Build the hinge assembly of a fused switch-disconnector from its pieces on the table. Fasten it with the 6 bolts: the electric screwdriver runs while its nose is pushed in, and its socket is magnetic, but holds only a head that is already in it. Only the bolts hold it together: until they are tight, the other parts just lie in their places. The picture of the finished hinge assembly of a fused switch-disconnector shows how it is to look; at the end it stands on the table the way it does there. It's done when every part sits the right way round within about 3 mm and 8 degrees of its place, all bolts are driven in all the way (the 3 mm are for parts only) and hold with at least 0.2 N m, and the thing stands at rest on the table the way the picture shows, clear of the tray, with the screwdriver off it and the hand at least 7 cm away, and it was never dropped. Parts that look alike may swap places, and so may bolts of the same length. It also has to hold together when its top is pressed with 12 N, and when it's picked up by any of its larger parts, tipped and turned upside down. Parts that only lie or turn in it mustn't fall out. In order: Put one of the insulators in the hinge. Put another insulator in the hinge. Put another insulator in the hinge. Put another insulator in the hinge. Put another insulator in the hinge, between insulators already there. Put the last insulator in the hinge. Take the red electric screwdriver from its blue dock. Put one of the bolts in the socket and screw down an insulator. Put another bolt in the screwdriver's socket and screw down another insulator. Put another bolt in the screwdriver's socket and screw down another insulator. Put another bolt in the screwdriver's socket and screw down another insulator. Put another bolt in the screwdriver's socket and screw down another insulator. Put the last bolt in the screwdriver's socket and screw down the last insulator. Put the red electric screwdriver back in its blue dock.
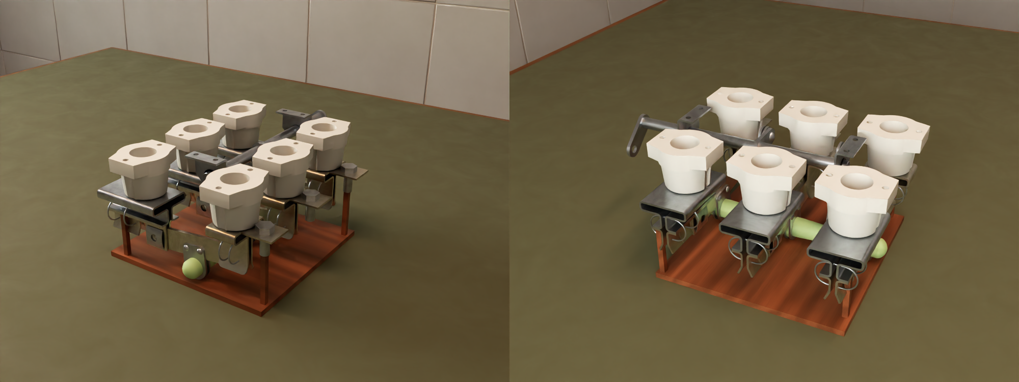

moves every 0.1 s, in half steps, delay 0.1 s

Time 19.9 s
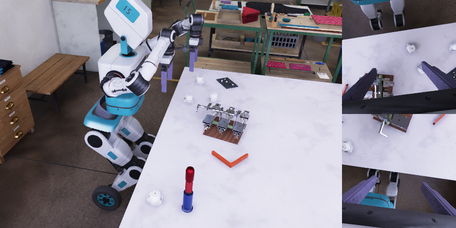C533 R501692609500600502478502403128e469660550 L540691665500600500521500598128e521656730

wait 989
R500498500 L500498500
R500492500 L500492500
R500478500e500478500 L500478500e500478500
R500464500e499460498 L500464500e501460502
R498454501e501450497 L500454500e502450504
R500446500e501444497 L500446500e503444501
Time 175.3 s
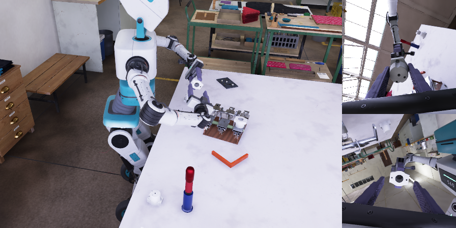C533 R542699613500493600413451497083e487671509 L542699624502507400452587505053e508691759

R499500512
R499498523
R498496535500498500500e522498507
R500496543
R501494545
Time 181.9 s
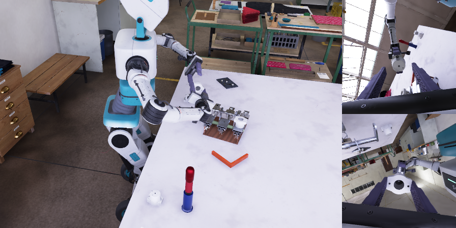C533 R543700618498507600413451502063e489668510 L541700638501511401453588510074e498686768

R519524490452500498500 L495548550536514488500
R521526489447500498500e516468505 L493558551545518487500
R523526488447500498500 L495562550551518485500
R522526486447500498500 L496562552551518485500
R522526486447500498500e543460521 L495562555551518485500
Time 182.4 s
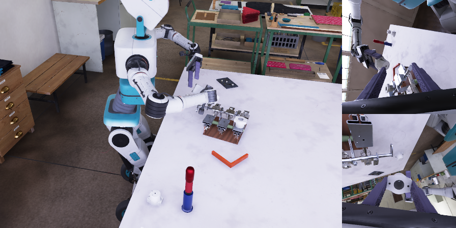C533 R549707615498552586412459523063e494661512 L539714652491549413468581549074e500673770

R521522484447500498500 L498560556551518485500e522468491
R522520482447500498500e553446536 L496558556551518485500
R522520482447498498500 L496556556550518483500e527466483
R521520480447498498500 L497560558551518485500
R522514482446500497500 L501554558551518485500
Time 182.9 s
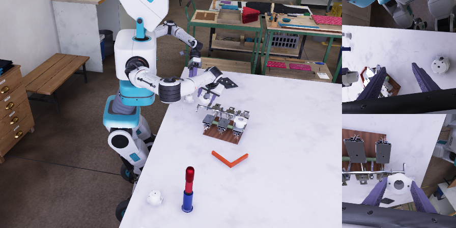C533 R555712611498586550411476538063e509646522 L539730668489584447489552585074e507665766

R521518480446500497500 L499556557551518485500
R521516480451500497500 L499552557548518484500
R516520483459500499500 L500544552544516486500
R511528487468498499500 L500534543536512488500
R508540494479498500500 L500524530525508491500e522488477
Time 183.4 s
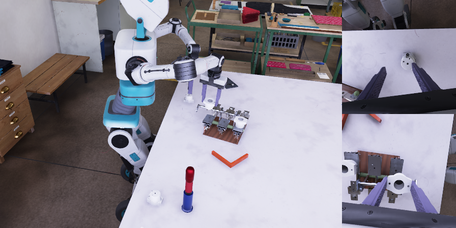C533 R560718606500600507410497544063e522635540 L539744683497599490509511599074e516661758

R504544498490500498500e518506522 L500516518516506496500
R502542499 L500508509e507496492
R499538498500500500500
R500522500
R498516501
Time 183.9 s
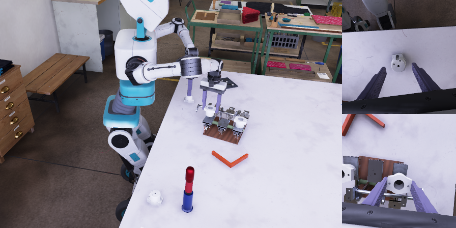C533 R560729605501600500410500544063e526637543 L539746687499600500512500599074e517660756

R500506500
hold
hold
hold
hold
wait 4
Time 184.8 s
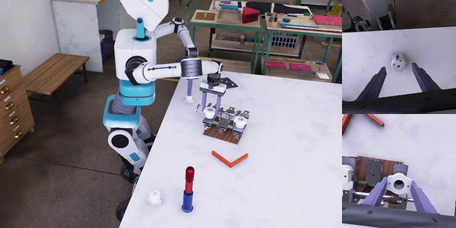C533 R560730605501600500410500544063e526638543 L539746687499600500512501599074e517660756

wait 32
R500502500 L500502500
R500504500499498498500 L500510500
R500506500 L498522501
R502506499 L498536501
R502506499 L499544498
R501504502 L501546497
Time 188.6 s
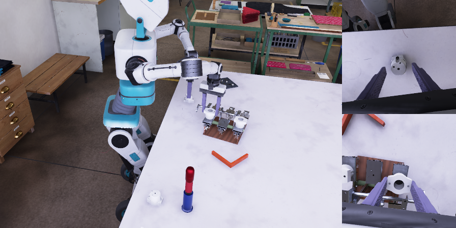C533 R561732605501600500410501543063e526638544 L539754687499600500512500599074e518664755

R499502503 L500544500
R496500502 L500532500
R497500499 L500520500
hold
R501502497
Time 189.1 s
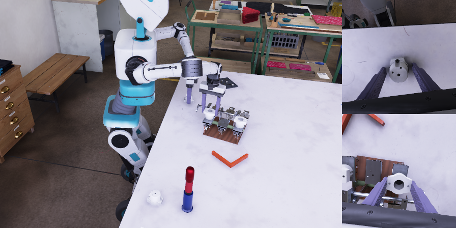C533 R560732605502600500410501543063e526638544 L539761687499600500512500599074e519668754

R502504499
R500506500
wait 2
L500500500500500500460
L500500500500500500460
L500500500500500500460
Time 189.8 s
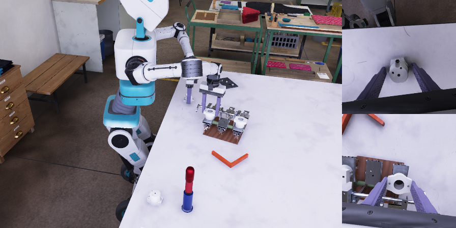C533 R560732605502600500410502543063e527638544 L538761687499600500512501599074e519668755

L500500500500500500460
L500500500500500500490
L500500500500500500490
L500500500500500500490
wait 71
R500504500500500500514
R500504500500500500509
hold
hold
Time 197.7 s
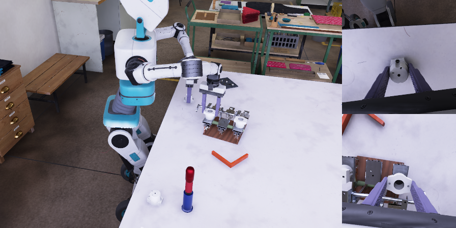C533 R560732605502600500410502543070e527638544 L538761687499600500512501599052e519668755

hold
hold
R500496500 L500496500
R500492500 L500490500
R501482502 L499476498
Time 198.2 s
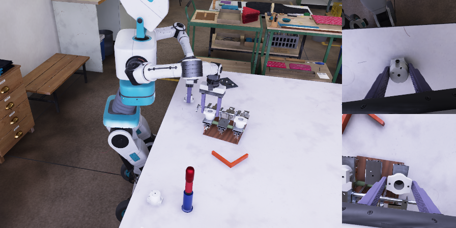C533 R560732605502600500410502543072e526638544 L538760687499600500512501599052e519667755

R500472500 L500460496498500501500
R500458500502500499500 L505446488493498504500
R500444500 L509436475485494510500
R501438502507502501500 L519428458476490515500
R500440509516502501500 L524424442466486520500
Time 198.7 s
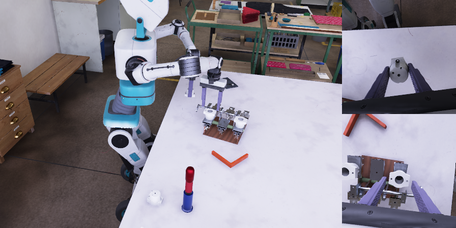C533 R561719606502600503410501544072e523634541 L540745681493599488508512599052e517662757

R500450513528504501503 L529422430458484524500e498496501
R499464519538506503500 L532420424457482525500
R499474523547506503506 L534420423457482525500
R499480523551506502500 L531422422455482526500
R500478525553508502503 L532418424455482526500
